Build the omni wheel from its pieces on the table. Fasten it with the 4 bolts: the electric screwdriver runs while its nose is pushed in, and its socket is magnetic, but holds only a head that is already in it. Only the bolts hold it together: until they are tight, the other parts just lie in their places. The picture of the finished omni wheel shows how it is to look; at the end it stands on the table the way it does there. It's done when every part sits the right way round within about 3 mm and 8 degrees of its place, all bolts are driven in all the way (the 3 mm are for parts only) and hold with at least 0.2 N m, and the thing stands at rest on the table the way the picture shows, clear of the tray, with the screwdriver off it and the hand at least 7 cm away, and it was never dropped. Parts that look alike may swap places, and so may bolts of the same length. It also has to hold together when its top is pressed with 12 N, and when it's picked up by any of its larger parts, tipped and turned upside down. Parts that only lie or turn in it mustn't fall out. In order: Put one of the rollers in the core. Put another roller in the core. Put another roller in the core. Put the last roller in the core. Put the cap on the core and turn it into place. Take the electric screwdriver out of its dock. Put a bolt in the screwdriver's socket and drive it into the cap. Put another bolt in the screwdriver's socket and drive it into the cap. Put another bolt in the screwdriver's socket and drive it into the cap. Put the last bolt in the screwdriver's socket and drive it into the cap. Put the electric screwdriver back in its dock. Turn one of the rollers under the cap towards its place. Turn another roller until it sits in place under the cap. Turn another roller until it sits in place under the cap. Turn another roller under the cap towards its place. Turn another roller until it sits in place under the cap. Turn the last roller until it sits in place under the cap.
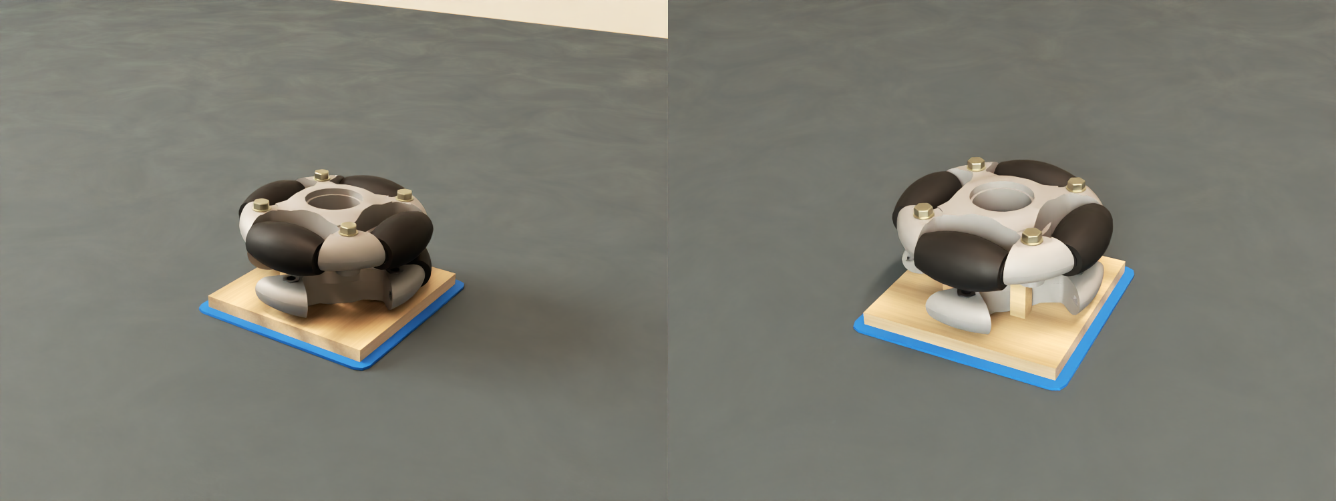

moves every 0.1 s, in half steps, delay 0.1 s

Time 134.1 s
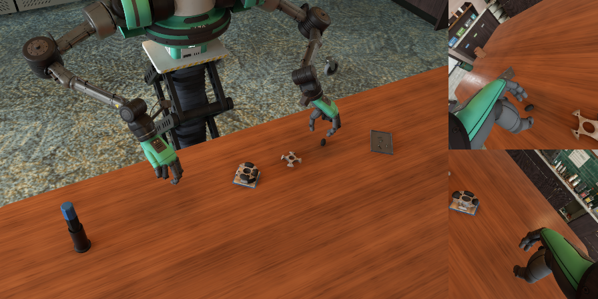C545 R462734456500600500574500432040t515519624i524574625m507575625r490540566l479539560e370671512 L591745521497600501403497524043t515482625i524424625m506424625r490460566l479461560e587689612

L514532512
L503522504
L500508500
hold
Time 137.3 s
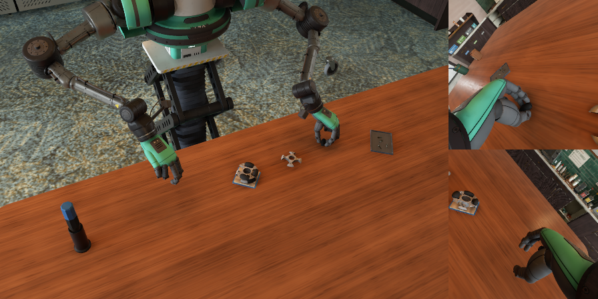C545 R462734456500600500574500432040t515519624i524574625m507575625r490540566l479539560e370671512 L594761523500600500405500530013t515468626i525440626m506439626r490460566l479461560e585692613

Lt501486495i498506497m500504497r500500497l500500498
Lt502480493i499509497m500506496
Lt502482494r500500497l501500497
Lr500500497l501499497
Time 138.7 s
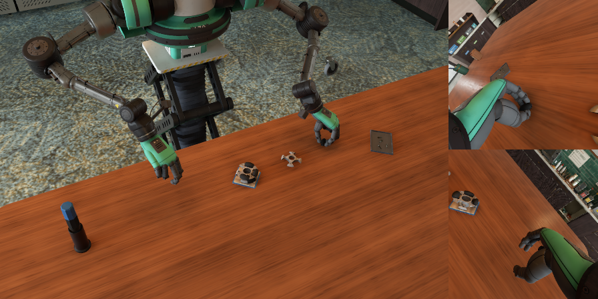C545 R462734456500600500574500432040t515519624i524574625m507575625r490540566l479539560e370671512 L594761523500600500405499530011t515466624i524441626m507439625r490459557l478459552e585692613

Lr499499499
hold
L500490500r499498499
L500472500
L500448498
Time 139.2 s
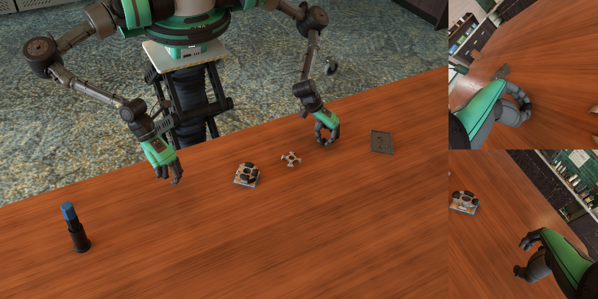C545 R462734456500600500574500432040t515519624i524574625m507575625r490540566l479539560e370671512 L594759523499600500405499530011t515466624i524441626m507439625r490457556l478458551e586691613

L497426496
L491422495500506500500
L479438491500520500500
L468460484500536500500
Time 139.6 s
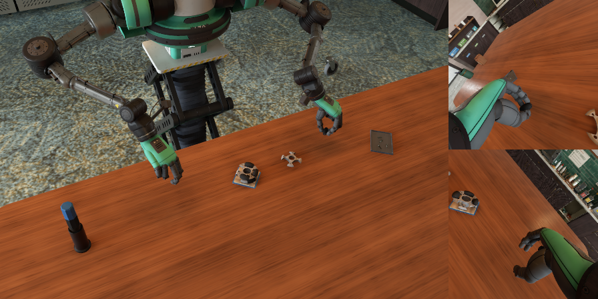C545 R462734456500600500574500432040t515519624i524574625m507575625r490540566l479539560e370671512 L592744521500600500407500536011t515466624i524441626m507439625r489457556l478458551e588687615

L459480481500550500500
L455492480500556500500
L449498476500560502500
L448500474500560502500e506486501
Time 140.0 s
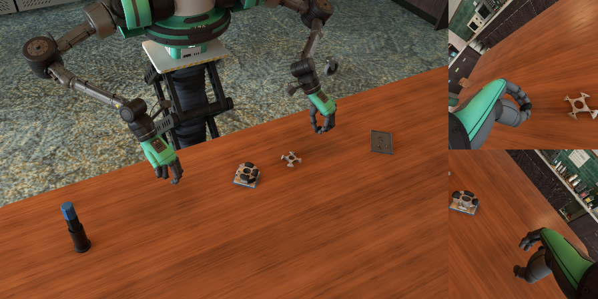C545 R462734456500600500574500432040t515519624i524574625m507575625r490540566l479539560e370671512 L581741516500600501432499573011t515466624i524441626m507439625r489457556l478458551e589684617

L446500475500560500500
L446500475500560500500
L446500473498560502500
L448502473498560502500
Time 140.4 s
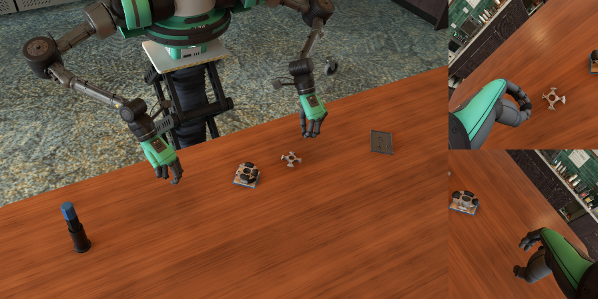C545 R462734456500600500574500432040t515519624i524574625m507575625r490540566l479539560e370671512 L571741511500600501465499594011t515466624i524441626m507439625r489457556l478458551e590683615

L448502474498560500500
L448500474500560500500
L446498475500560502500
L446500475500558500500
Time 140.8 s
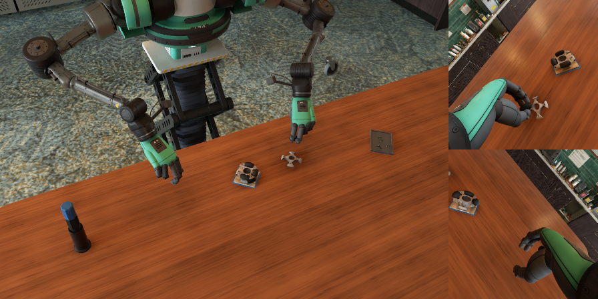C545 R462734456500600500574500432040t515519624i524574625m507575625r490540566l479539560e370671512 L559742506500600501508499600011t515466624i524441626m507439625r489457556l478458551e589684610

L448502473501558494500
L448504471502556486500
L446504471501554478500t503484495m499507497
L444504473501554474500e486506437
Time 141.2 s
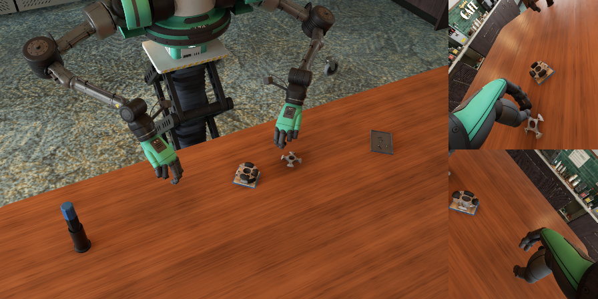C545 R462734456500600500574500432040t515519624i524574625m507575625r490540566l479539560e370671512 L548742500510599500547495588011t515466624i524441626m506439625r489457556l478458551e587688598

L444502475501554474500
L446500475503552473500
L445502477502552471500
L445502479500552472500
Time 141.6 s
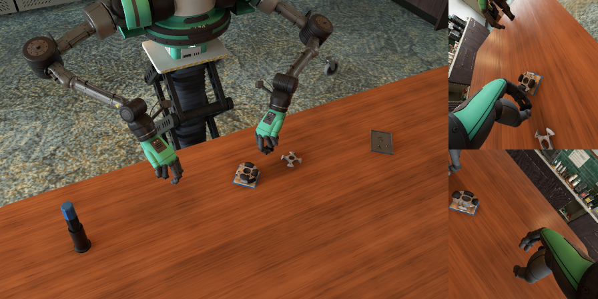C545 R462734456500600500574500432040t515519624i524574625m507575625r490540566l479539560e370671512 L537743494529596494575481563011t515466624i524441626m506439625r489457556l478458551e583688584

L445500479501552474500
L447500479503552473500
L447500479502554471500
L447500479500554472500
